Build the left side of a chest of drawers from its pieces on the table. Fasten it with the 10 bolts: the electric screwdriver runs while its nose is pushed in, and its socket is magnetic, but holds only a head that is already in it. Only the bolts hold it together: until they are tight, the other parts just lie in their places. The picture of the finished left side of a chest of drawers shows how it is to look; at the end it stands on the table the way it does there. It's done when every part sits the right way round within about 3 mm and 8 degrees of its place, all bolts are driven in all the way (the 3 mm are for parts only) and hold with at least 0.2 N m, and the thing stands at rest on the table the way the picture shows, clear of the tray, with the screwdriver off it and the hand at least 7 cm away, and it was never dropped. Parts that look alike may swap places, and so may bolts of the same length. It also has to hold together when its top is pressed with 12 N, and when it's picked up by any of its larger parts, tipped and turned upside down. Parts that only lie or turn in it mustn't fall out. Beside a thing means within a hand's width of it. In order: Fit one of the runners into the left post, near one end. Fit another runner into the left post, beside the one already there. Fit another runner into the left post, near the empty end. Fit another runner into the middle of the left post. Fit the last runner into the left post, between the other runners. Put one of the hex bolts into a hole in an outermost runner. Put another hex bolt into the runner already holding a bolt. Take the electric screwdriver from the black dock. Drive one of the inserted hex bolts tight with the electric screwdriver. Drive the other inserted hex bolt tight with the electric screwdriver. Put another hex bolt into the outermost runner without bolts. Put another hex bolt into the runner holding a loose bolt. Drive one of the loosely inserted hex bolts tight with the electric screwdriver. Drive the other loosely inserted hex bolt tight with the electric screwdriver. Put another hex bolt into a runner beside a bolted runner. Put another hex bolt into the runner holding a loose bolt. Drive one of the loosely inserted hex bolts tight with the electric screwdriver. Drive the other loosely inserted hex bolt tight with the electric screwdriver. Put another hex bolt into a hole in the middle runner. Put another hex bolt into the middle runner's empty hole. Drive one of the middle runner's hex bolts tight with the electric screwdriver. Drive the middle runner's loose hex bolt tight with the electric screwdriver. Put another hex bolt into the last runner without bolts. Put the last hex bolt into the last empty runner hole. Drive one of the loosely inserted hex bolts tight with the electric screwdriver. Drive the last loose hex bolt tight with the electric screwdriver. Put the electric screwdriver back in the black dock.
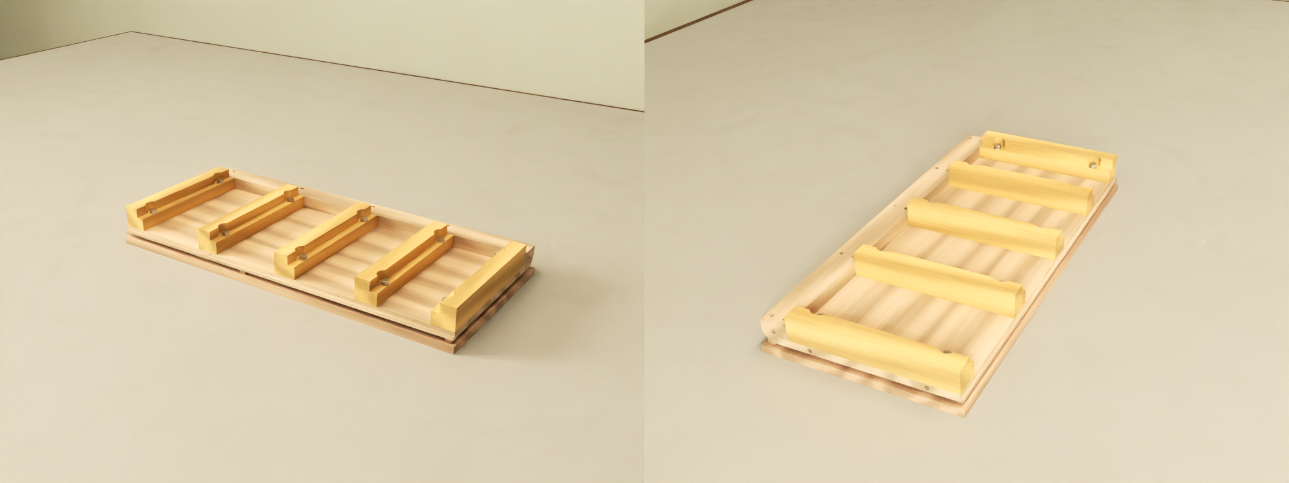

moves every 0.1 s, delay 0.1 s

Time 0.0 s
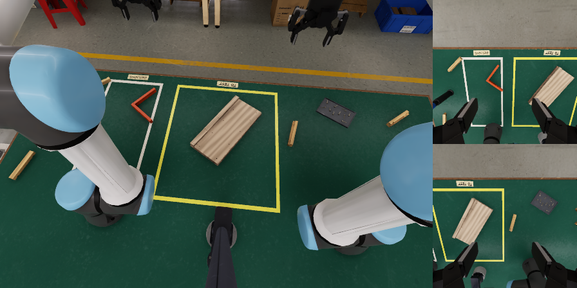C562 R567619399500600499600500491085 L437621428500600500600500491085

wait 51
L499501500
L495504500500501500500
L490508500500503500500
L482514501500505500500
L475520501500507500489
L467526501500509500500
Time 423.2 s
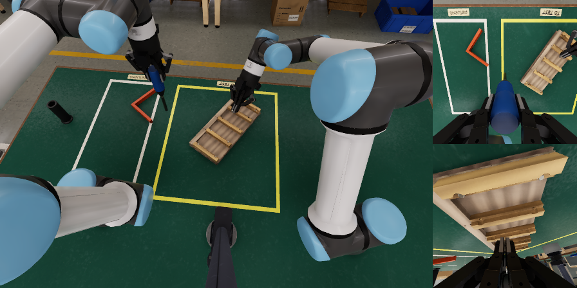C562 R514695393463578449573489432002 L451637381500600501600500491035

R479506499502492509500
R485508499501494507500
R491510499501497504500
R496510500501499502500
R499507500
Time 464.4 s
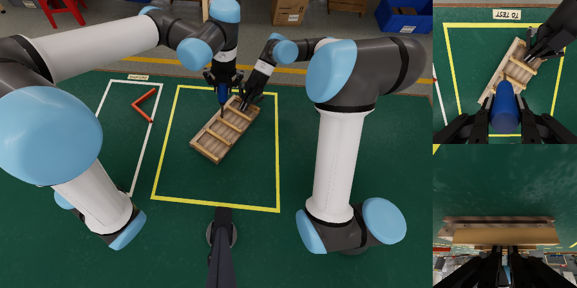C562 R528704403458570442581500441008 L504661390500600500600500491035

L500505500
hold
hold
hold
hold
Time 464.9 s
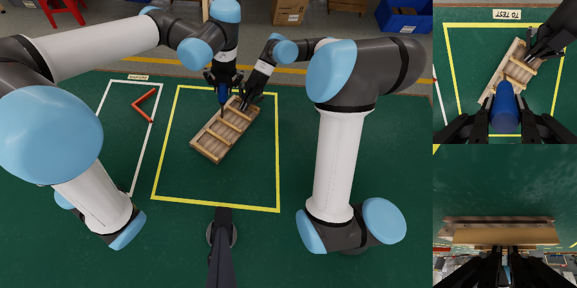C562 R528704403458570442581500441008 L505661390500600500600500491035

hold
hold
L500505499
hold
hold
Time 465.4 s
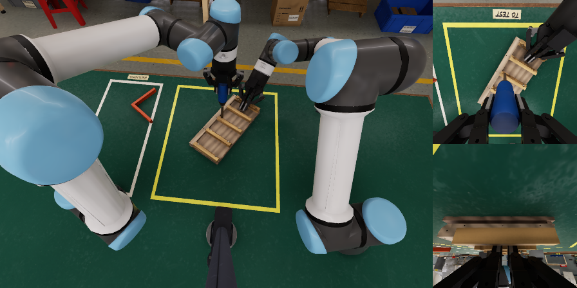C562 R528704403458570442581500441008 L505661390500600501600500491035

hold
hold
hold
hold
L500505500
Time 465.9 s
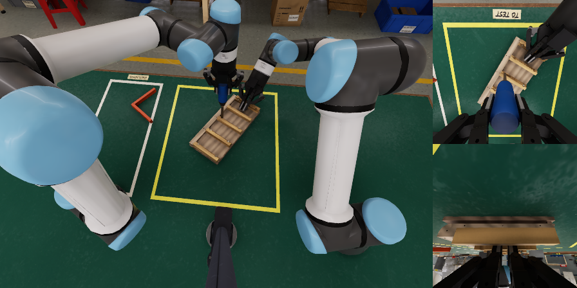C562 R528704403458570442581500441008 L505662390500600501600500491035

hold
hold
hold
L499505500
hold
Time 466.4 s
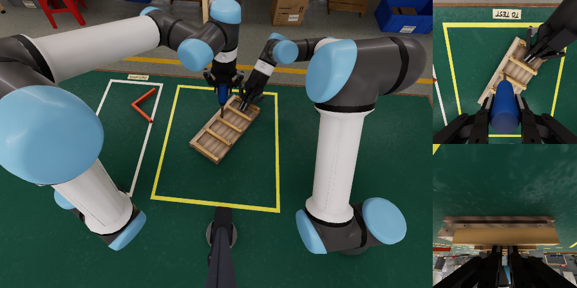C562 R528704403458570442581500441008 L505662390500600500600500491035

hold
hold
hold
hold
hold
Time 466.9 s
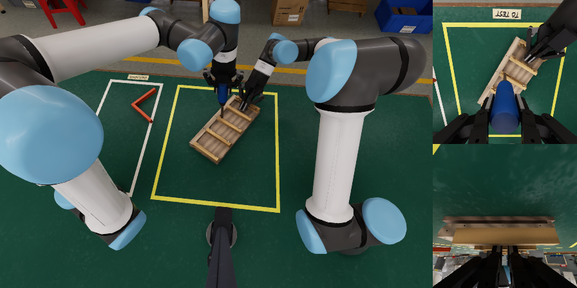C562 R528704403458570442581500441008 L505662390500600500600500491035

hold
L500505499
hold
hold
hold
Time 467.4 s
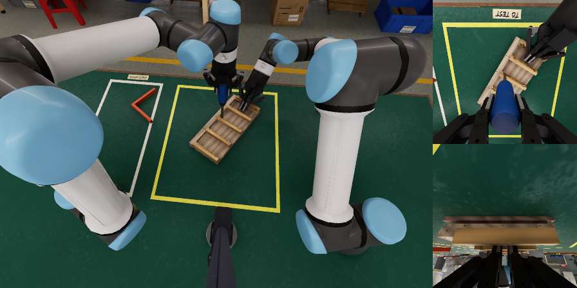C562 R528704403458570442581500441008 L505662390500600501600500491035

L500505500
hold
hold
hold
hold
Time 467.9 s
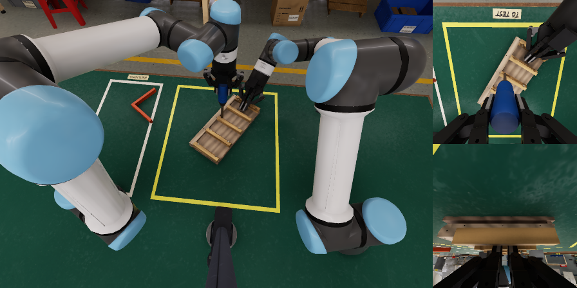C562 R528704403458570442581500441008 L505662390500600500600500491035

L499505500
hold
hold
hold
hold
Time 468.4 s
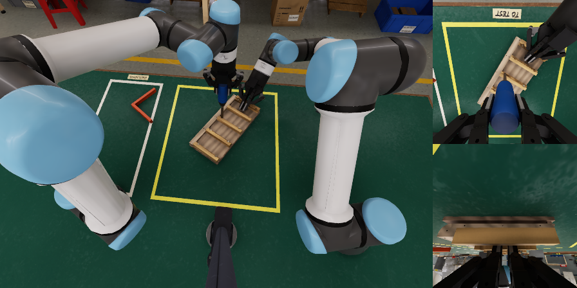C562 R528704403458570442581500441008 L505662390500600500600500492035

hold
hold
hold
hold
hold
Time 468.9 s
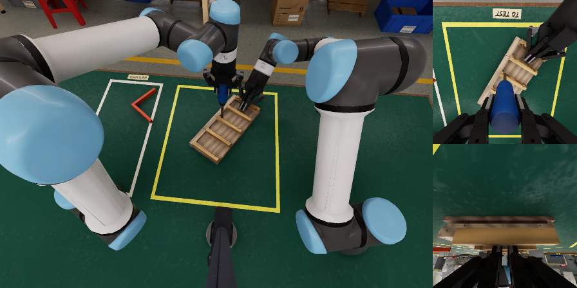C562 R528704403458570442581500441008 L505662390500600500600500491035

L500502499
L500499499
L500494499
L500491499
L502487498
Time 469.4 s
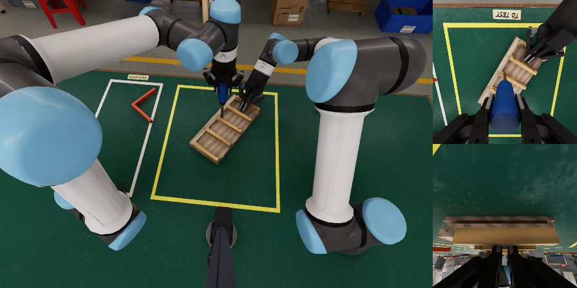C562 R528704403458570442581500441008 L505660389500600501600500491035

L507487495
L516490488
L523494482
L528497478
L529500478
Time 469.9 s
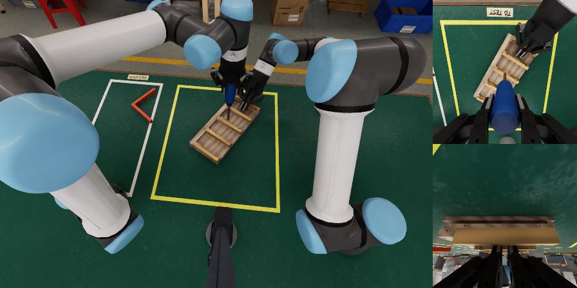C562 R528704403458570442581500441008 L514656382500600501600500491035

L524501482
L517503487
L509503493
L503501498
hold
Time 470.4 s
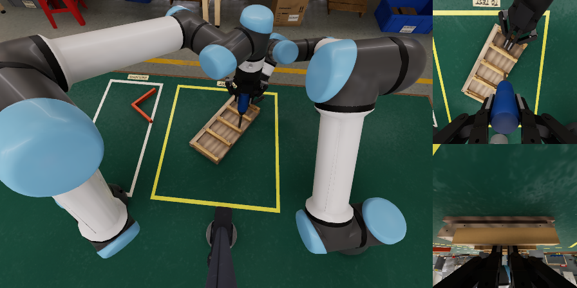C562 R528704403458570442581500441008 L522658376500600501600500491035

hold
hold
hold
hold
hold
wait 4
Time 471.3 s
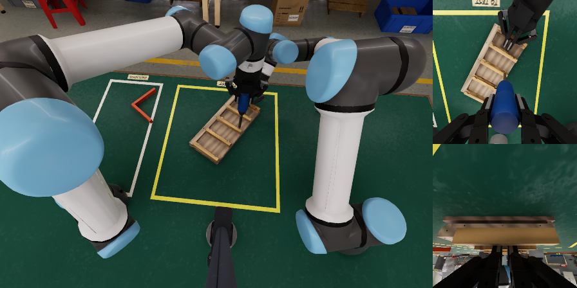C562 R528704403458570442581500441008 L522657376500600501600500491035

hold
hold
hold
hold
hold
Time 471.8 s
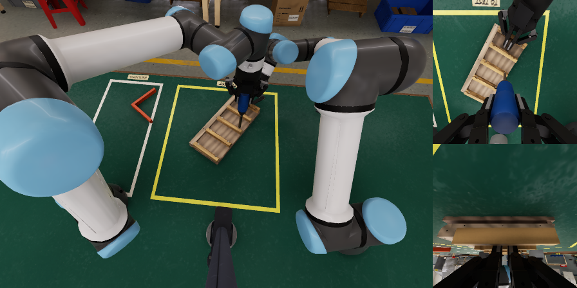C562 R528704403458570442581500441008 L522657376500600501600500491035

hold
hold
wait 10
L500500500
L500502501
L499504502
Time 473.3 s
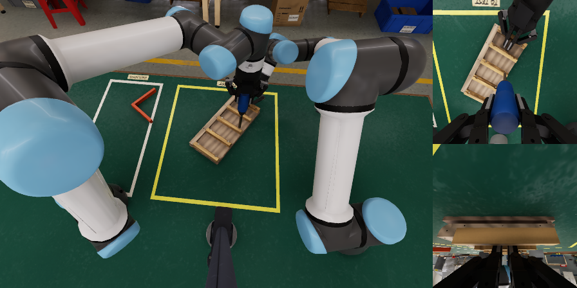C562 R528704403458570442581500441008 L522658376500600501600500491035

L499505501
L500506500
L500506500
L500507500
hold
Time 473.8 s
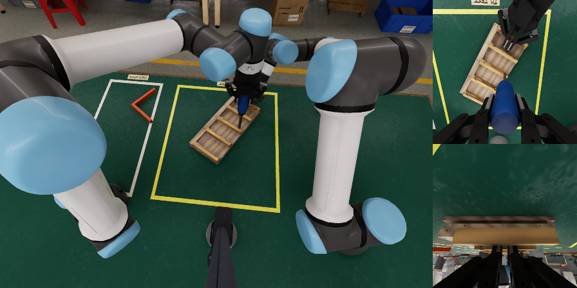C562 R528704403458570442581500441008 L522660377500600500600500491035

hold
hold
L499504500
L499505500
L500505500
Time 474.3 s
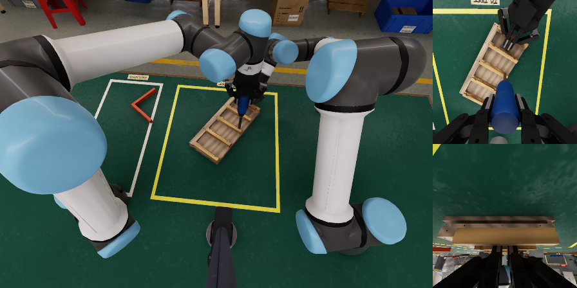C562 R528704403458570442581500441008 L522661377501600500600499491035

hold
L500505500
hold
hold
hold
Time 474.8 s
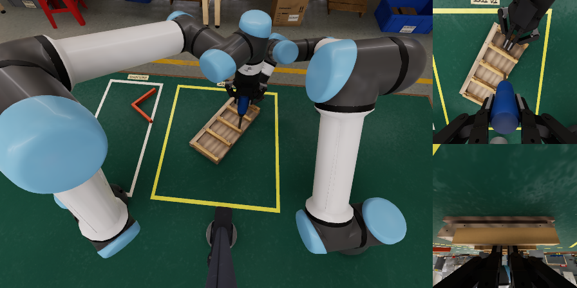C562 R528704403458570442581500441008 L522661377500600500600500491035

hold
hold
hold
hold
L499505500
